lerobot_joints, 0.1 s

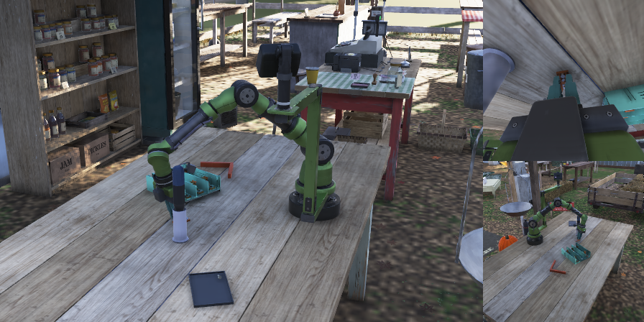R joints -36 47 0 81 -29 78 -42, 383 249 29, -13 -22 -97, 86 -50 0, 11. Camera -346 1702 771, 32 -89 -33, -94 -34 1
{"j1.pos": -35.8, "j2.pos": 46.7, "j3.pos": 0.4, "j4.pos": 81.2, "j5.pos": -28.8, "j6.pos": 77.5, "j7.pos": -42.3, "grip.pos": 12}

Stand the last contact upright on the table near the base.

{"j1.pos": -35.8, "j2.pos": 46.7, "j3.pos": 0.4, "j4.pos": 81.2, "j5.pos": -28.8, "j6.pos": 77.5, "j7.pos": -42.3, "grip.pos": 0}
